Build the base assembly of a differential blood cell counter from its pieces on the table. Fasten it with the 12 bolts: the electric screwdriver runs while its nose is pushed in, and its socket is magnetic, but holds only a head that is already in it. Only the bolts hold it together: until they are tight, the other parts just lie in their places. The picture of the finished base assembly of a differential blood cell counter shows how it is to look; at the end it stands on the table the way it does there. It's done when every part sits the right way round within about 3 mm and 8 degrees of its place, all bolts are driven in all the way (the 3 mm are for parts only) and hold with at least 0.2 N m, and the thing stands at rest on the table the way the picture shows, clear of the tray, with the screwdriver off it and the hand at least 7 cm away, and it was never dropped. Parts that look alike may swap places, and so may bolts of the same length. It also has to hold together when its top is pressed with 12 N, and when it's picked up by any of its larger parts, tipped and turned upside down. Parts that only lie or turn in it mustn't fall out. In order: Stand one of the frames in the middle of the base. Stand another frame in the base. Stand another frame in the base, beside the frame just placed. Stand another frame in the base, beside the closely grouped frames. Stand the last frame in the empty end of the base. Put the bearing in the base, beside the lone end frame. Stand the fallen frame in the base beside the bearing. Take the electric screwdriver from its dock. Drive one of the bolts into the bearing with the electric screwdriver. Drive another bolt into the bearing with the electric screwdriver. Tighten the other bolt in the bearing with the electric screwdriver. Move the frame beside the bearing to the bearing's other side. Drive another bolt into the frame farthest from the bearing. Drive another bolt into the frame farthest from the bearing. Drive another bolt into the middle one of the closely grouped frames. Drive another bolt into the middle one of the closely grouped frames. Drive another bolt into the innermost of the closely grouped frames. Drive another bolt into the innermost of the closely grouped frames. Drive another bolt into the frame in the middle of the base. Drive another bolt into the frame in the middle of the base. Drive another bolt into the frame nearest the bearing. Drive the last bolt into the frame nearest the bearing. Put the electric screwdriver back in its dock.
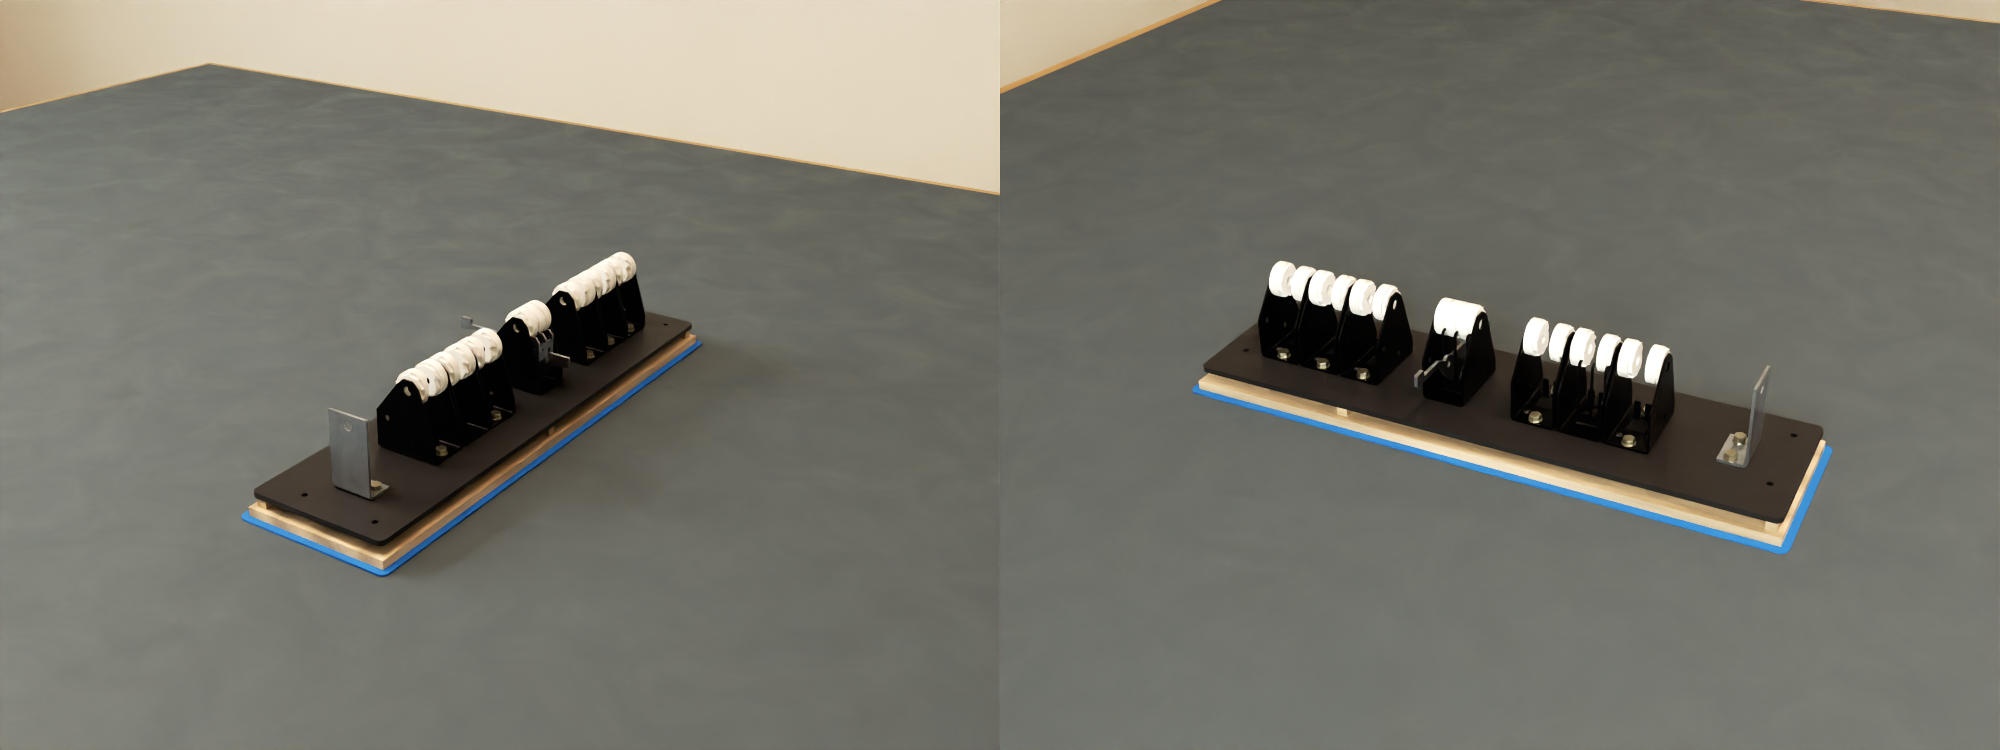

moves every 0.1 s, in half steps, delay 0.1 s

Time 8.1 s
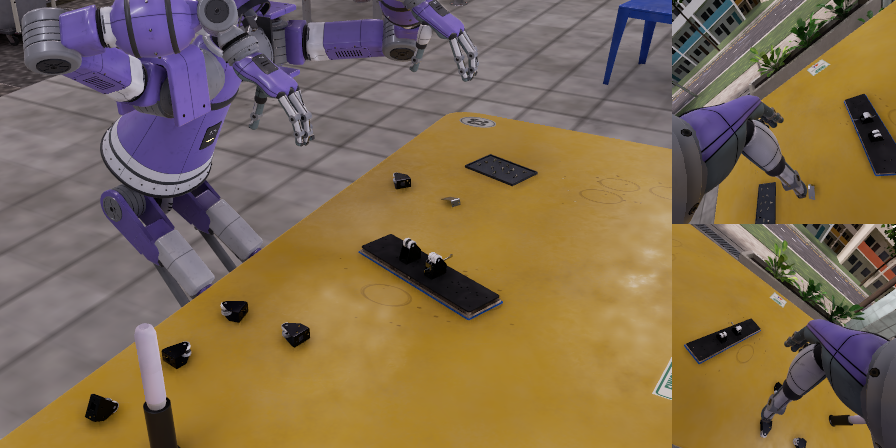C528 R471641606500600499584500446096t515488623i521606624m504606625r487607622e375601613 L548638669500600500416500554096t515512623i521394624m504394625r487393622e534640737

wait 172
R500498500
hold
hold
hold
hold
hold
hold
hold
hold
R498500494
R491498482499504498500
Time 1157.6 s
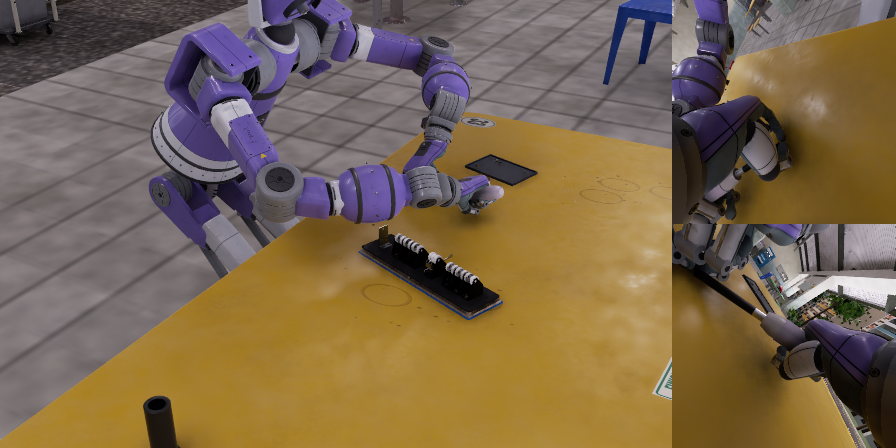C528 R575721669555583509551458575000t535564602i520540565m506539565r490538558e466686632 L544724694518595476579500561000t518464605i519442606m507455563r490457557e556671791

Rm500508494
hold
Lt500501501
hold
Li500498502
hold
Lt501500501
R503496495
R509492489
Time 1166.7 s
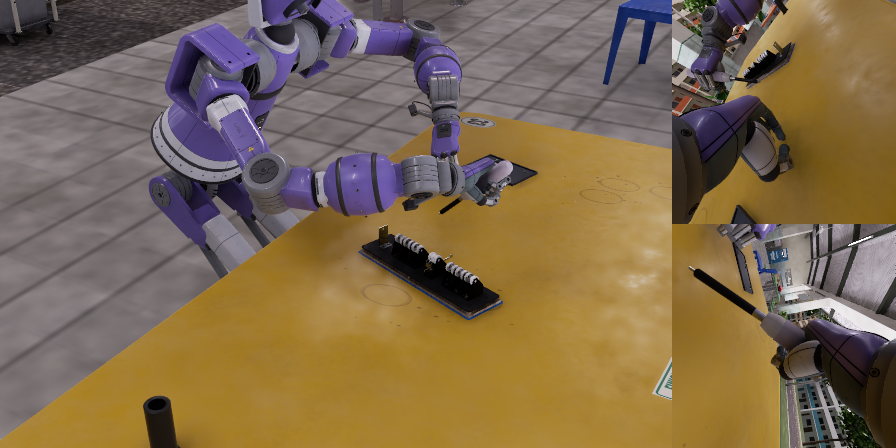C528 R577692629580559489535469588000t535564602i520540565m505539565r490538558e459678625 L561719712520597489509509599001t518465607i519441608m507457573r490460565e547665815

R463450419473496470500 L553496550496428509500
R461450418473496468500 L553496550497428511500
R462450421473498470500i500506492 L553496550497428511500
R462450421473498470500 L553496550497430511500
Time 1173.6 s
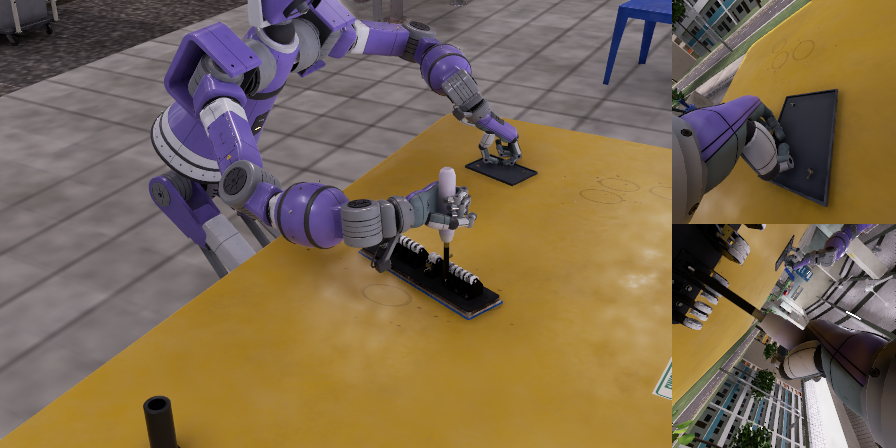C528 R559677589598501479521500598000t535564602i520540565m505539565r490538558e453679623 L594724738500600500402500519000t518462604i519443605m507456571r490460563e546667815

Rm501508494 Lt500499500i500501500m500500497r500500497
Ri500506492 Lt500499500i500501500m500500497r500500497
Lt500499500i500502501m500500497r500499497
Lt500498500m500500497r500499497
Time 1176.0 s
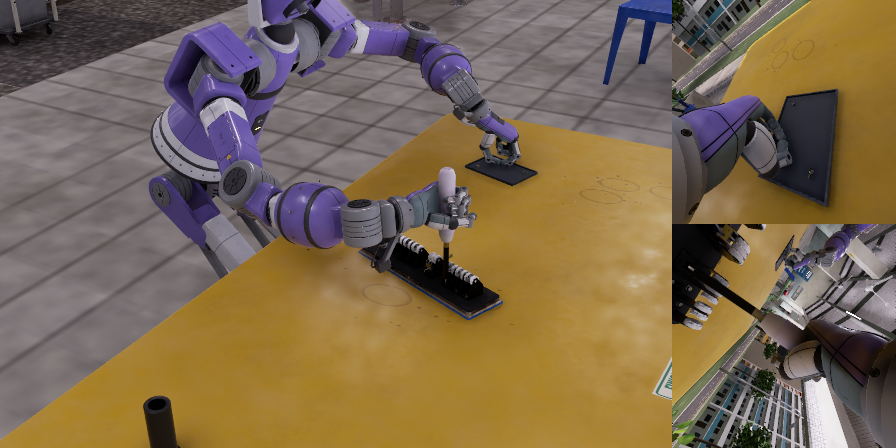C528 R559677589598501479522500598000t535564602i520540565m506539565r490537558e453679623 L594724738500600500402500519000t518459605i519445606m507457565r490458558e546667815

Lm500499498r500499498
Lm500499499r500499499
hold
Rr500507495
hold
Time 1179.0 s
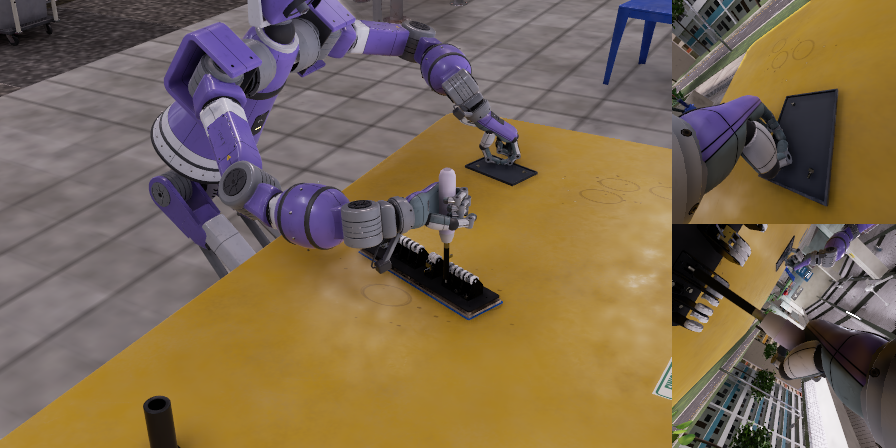C528 R559678590598501479521500598000t535565602i520540565m506539565r490538558e453680624 L594724738500600500402500519000t518459605i519446606m507455563r490457556e546667815

R503508503
R502506501
R500504500
R500504500
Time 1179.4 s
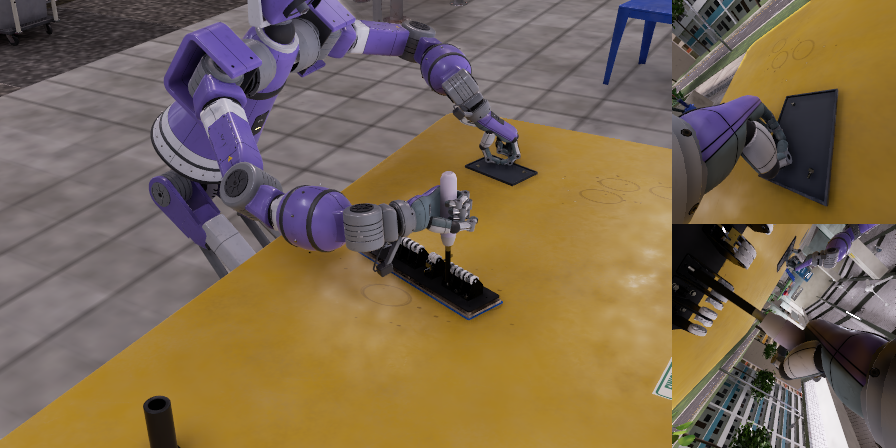C528 R560680590598501479521500598000t535565602i520540565m505539565r490538558e454681624 L594724738500600500402500519000t518459605i519446606m507455563r490457556e546667815

hold
R500502500
R500502500
Rm501508494
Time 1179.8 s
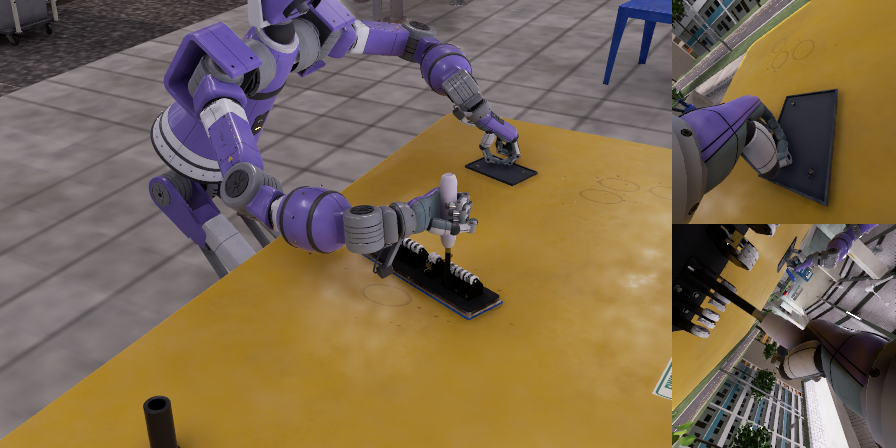C528 R560680590598501479521500598000t535564602i520540565m505539565r490538558e454681624 L594724738500600500402500519000t518459605i519446606m507455563r490457556e546667815

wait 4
Ri501506492
hold
R500500500
R502502499
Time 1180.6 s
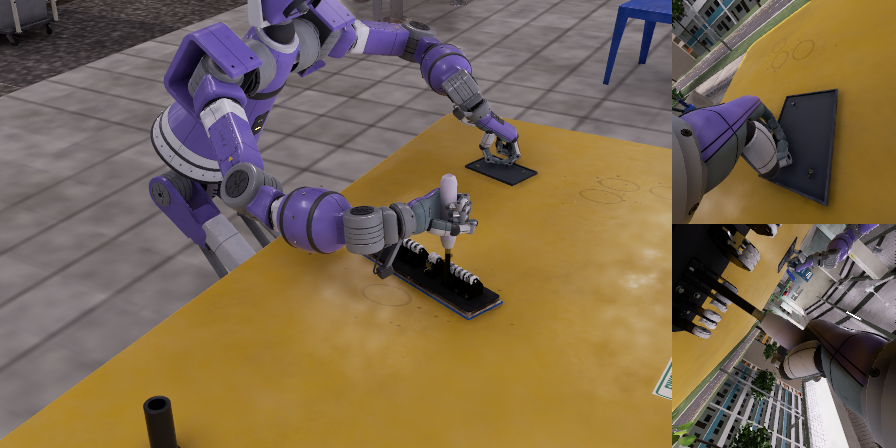C528 R560680590598501479521500598000t535564602i520540565m506539565r490537558e454681624 L594724738500600500402500519000t518459605i519446606m507455563r490457556e546667815

R504506501i501506493
R504508501m499508495r500507495
R502510501
R502514501
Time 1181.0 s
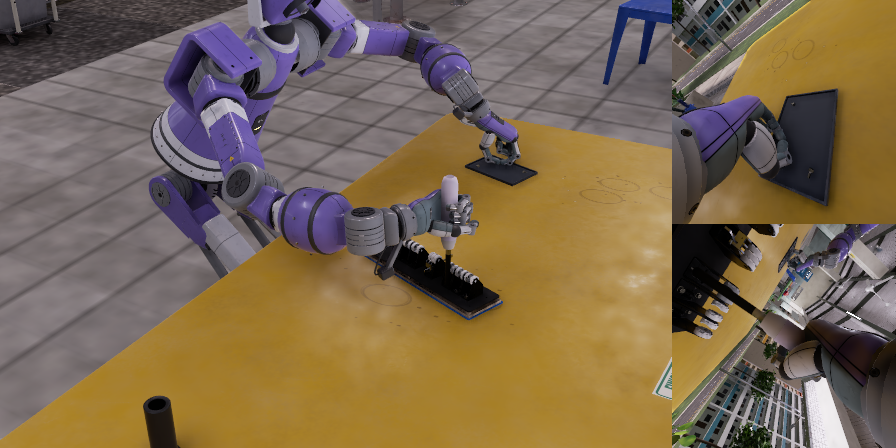C528 R560681590598502479521500598000t535564602i521540565m505539565r490538558e455681624 L594724738500600500402500519000t518459605i519446606m507455563r490457556e546667815

R502516499
R502514499
R502514501
R502514501i500506493
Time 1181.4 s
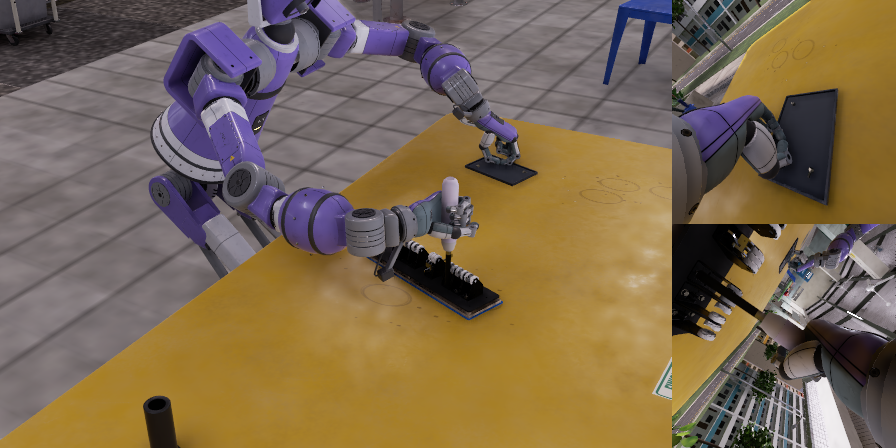C528 R560682590598502479521500598000t535564602i521540565m505539565r490538558e455681624 L594724738500600500402500519000t518459605i519446606m507455563r490457556e546667815

Rm501508494
hold
hold
Lt499498499
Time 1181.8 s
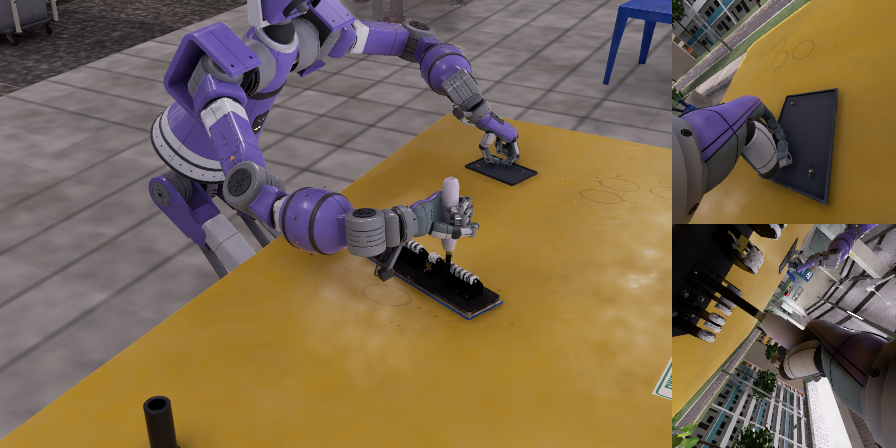C528 R560682590598503479521500598000t535564602i520540565m506539565r490538558e455681624 L594724738500600500402500519000t518459605i519446606m507455563r490457556e546667815

hold
hold
Rr499507495
R501512502
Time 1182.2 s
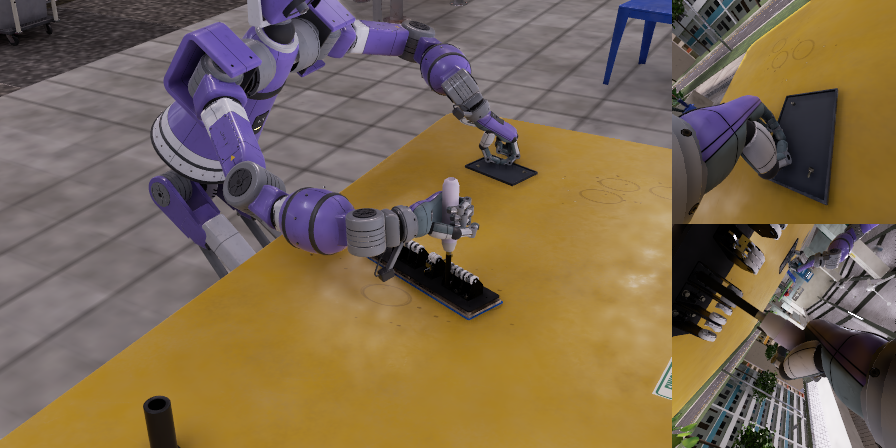C528 R560682590598503479521500598000t535564602i520540565m506539565r490538558e455681624 L594724738500600500402500519000t517459605i519446607m507455563r490457556e546667815

hold
hold
hold
hold
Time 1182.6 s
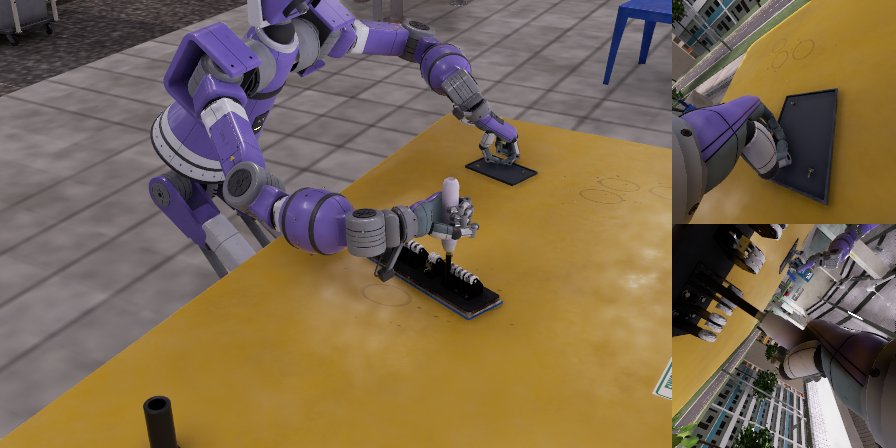C528 R560683590598503479521500598000t535564602i520540565m506539565r490538558e455681625 L594724738500600500402500519000t517459605i519446607m507455563r490457556e546667815

hold
hold
hold
Ri501507494
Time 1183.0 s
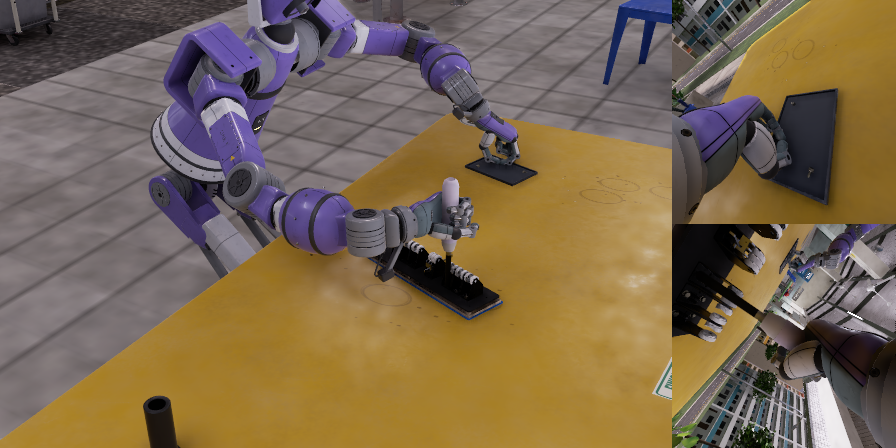C528 R560683590598503479521500598000t535564602i520540565m506539565r490538558e455681625 L594724738500600500402500519000t517459605i519446607m507455563r490457556e546667815

hold
Rm500508495
hold
hold
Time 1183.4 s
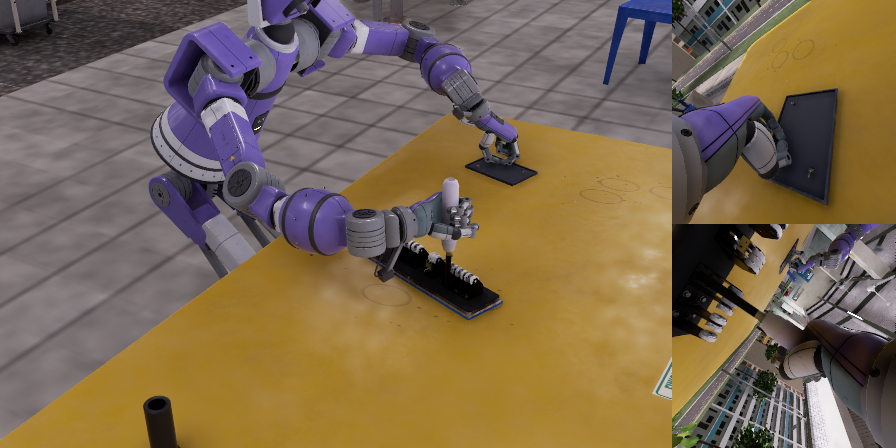C528 R560683590598503479521500598000t535565602i520540565m506539565r490538558e455681625 L594724738500600500402500519000t517459605i519446607m507455563r490457556e546667815

Lt501498499
Rm500508494
Ri501506493
hold
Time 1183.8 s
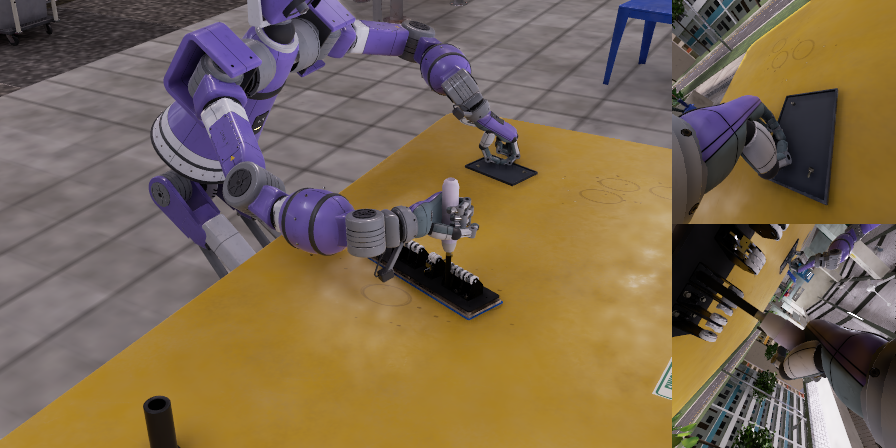C528 R560683590598503479521500598000t535565602i520540565m505539565r490538558e455681625 L594724738500600500402500519000t518459605i519446607m507455563r490457556e546667815

hold
hold
hold
hold
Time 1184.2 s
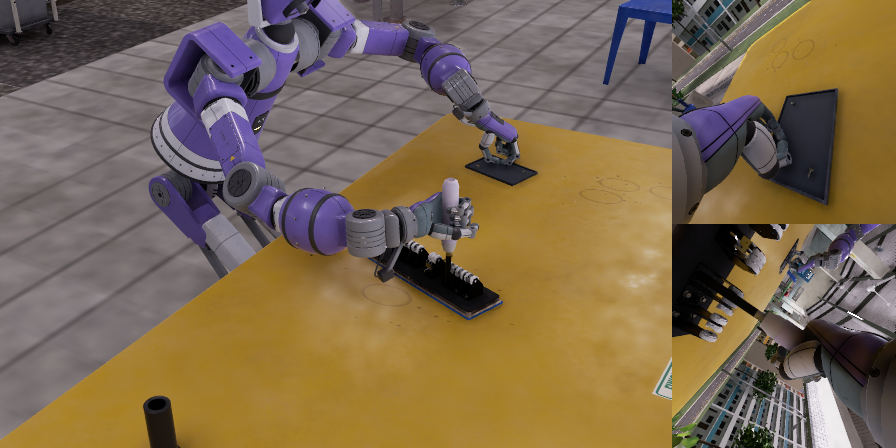C528 R560683590598502479521500598000t535564602i520540565m505539565r490538558e455681625 L594724738500600500402500519000t518459605i519446606m507455563r490457556e546667815

Rr500506494
hold
hold
hold
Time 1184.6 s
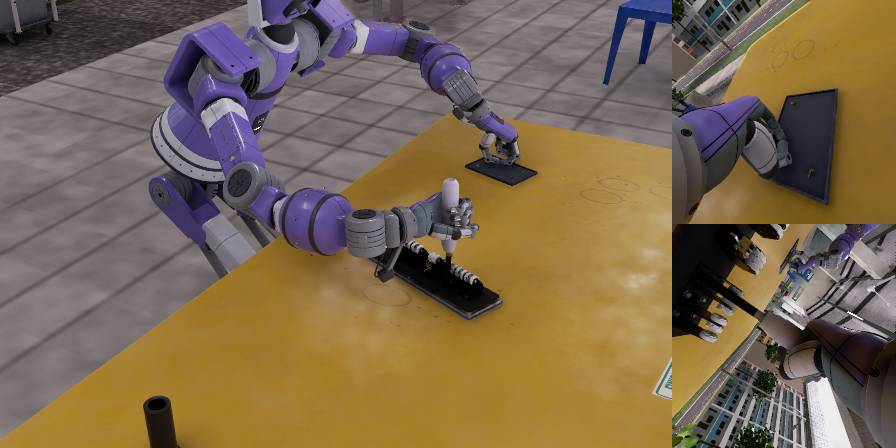C528 R560683590598502479521500598000t535564602i520540565m505539565r490538558e455681625 L594724738500600500402500519000t518459605i519446606m507455563r490457556e546667815

hold
R502510499
hold
hold
